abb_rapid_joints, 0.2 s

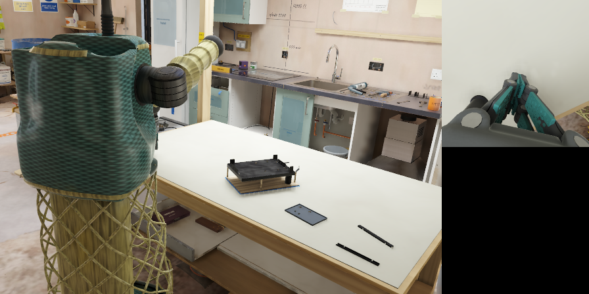R joints 103 4 45 98 101 45 -19, 656 113 52, 1 0 -100, -97 -22 -1, 0. Torso joints 733. Base. Camera -1231 -755 800, 91 23 -34, 26 -96 4
MoveAbsJ [103.4,3.7,44.9,97.8,100.9,45.2,-18.6], vmax, fine, tool0;
g_MoveTo 0.0;
Set_torso [733.3];
Set_base [0.0,0.0,0.0];

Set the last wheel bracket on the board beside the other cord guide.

MoveAbsJ [104.0,4.8,44.4,99.5,100.1,44.7,-18.5], vmax, fine, tool0;
